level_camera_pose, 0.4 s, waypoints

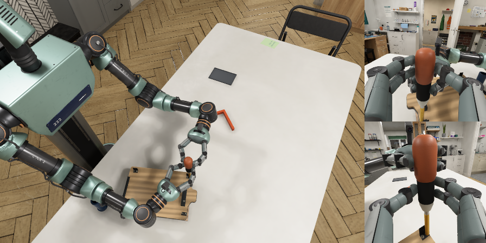R -24 882 371, 66 -5 75, 75 -1 -66, 22, tips 0 -19 144, 12 21 147, -12 20 146. L -18 836 381, -37 2 -93, -93 -1 37, 27, tips 0 22 144, 12 -23 146, -12 -23 146. Base. Camera 1088, -4 83 56, 100 5 0
R494720343566495575575499434022t500500500i500500500m500500500 L496709345463502407407499537027t500500500i500500500m500500500 B500500500

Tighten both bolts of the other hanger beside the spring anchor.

R494720343566496575575499434008t500529484i500472487m500473488 L495708345463502407407500537012t500468484i500524491m500526490
